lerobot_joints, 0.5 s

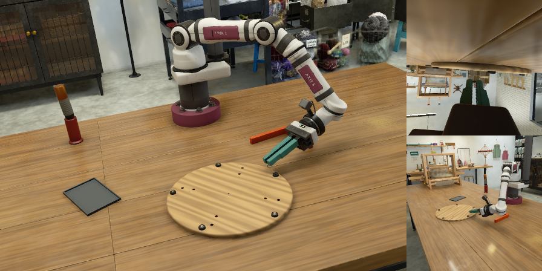R joints -39 78 65 -97 108 -68, 449 90 43, 29 -91 -30, 95 30 1, 6. Camera 1395 -280 634, -88 19 -45, 25 96 -10
{"j1.pos": -39.4, "j2.pos": 78.4, "j3.pos": 64.7, "j4.pos": -97.3, "j5.pos": 107.7, "j6.pos": -67.7, "grip.pos": 8}

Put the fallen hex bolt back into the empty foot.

{"j1.pos": -38.3, "j2.pos": 83.7, "j3.pos": 52.3, "j4.pos": -100.2, "j5.pos": 111.1, "j6.pos": -76.0, "grip.pos": 0}
